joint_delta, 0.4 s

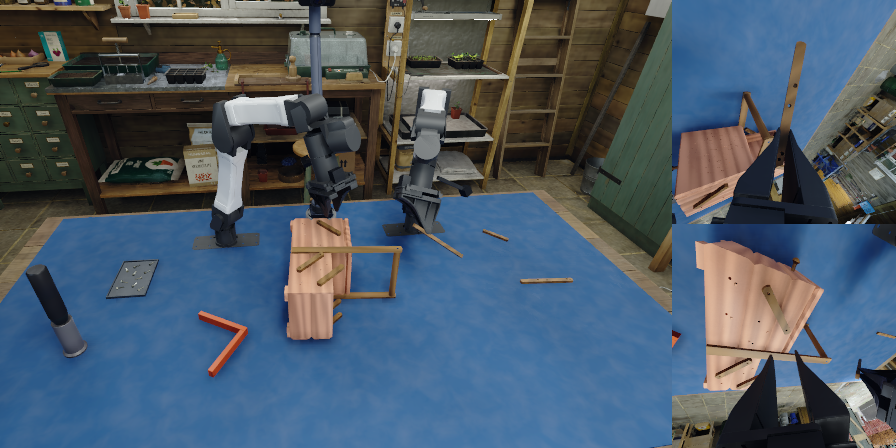R joints 50 14 65 81 90 25, 276 -10 226, 23 27 -94, -45 88 15, 28. L joints 22 -21 111 54 87 -68, 350 218 200, 52 -26 -81, 85 5 53, 10. Camera 1113 -134 744, -82 14 -55, 15 99 2

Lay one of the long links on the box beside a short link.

R384479523501351612499 L567465513384404569495
